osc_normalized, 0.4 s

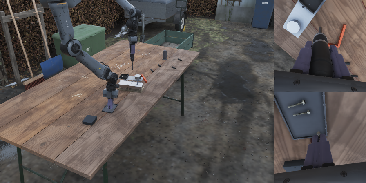R 274 -148 40, -5 -24 -97, 98 -20 0, 2. L 410 269 295, 1 0 -100, -26 96 0, 33. Base. Camera 484 -1617 975, -2 88 -48, 100 2 0

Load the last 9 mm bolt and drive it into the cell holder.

[0.041, 0.002, 0.025, 0.026, -0.029, 0.000, 0.91, -0.005, -0.020, 0.012, 0.011, -0.042, -0.042, 0.99, 0.000, 0.000, 0.000]
